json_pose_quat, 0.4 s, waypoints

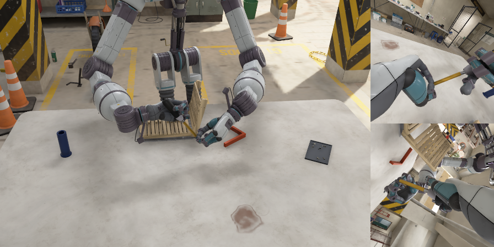R 647 -272 250, 73 66 16, -67 74 4, 0, tips 85 117 97, 31 59 101, 7 49 87. L 640 -237 106, -44 -72 -53, -88 46 10, 0, tips 24 -50 134, 28 -66 136, 9 -55 84. Base. Camera 1711 -815 966, -75 37 -54, 44 90 0
{"right": {"position": [0.647, -0.272, 0.250], "rotation": [0.706, -0.217, 0.609, 0.288], "gripper": 0.000, "thumb": [0.085, 0.117, 0.097], "index": [0.031, 0.059, 0.101], "middle": [0.007, 0.049, 0.087]}, "left": {"position": [0.640, -0.237, 0.106], "rotation": [0.437, 0.475, -0.735, 0.211], "gripper": 0.000, "thumb": [0.024, -0.050, 0.134], "index": [0.028, -0.066, 0.136], "middle": [0.009, -0.055, 0.084]}, "base": [0.000, 0.000, 0.000]}

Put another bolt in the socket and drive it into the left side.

{"right": {"position": [0.647, -0.270, 0.248], "rotation": [0.711, -0.217, 0.605, 0.287], "thumb": [0.083, 0.118, 0.098], "index": [0.032, 0.058, 0.097], "middle": [0.007, 0.051, 0.081]}, "left": {"position": [0.644, -0.233, 0.102], "rotation": [0.438, 0.474, -0.734, 0.212], "thumb": [0.025, -0.053, 0.132], "index": [0.028, -0.062, 0.134], "middle": [0.009, -0.055, 0.086]}, "base": [0.000, -0.001, 0.001]}
